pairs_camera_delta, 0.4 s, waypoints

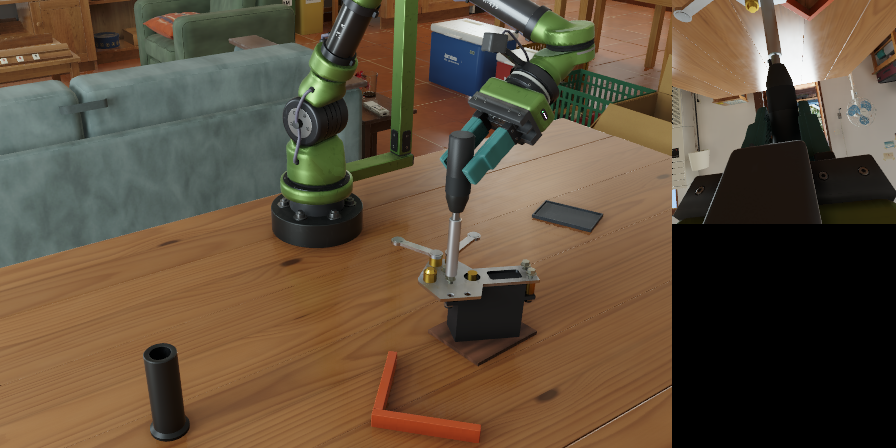R 163 -75 959, -66 74 -10, 55 38 -74, 33. Camera 647, 0 -89 -46

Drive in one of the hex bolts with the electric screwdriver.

position x=+0 y=+5 z=+3 rotation rx=+0.0 ry=+0.0 rz=+0.0 grip=-10
